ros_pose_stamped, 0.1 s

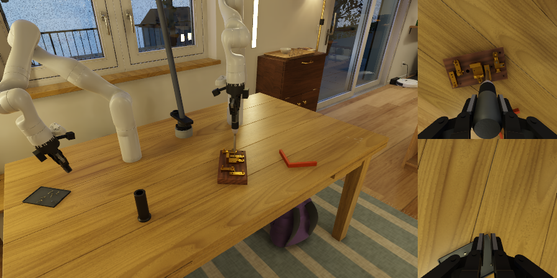R 158 -617 120, -7 26 -96, 97 26 0, 10. L 401 41 244, 2 0 -100, -63 78 -1, 31. Camera 1186 -616 687, -73 49 -48, 57 82 -3
right_pose: {position: {x: 0.1577, y: -0.6165, z: 0.1196}, orientation: {x: -0.603, y: -0.786, z: -0.082, w: 0.108}}
right_gripper: {position: 0.0100}
left_pose: {position: {x: 0.4007, y: 0.0414, z: 0.2439}, orientation: {x: -0.334, y: 0.942, z: -0.001, w: 0.008}}
left_gripper: {position: 0.0310}

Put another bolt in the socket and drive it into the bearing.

right_pose: {position: {x: 0.1363, y: -0.6643, z: 0.1159}, orientation: {x: -0.594, y: -0.802, z: -0.032, w: 0.048}}
left_pose: {position: {x: 0.4006, y: 0.0414, z: 0.2451}, orientation: {x: -0.334, y: 0.942, z: -0.001, w: 0.008}}
left_gripper: {position: 0.0000}
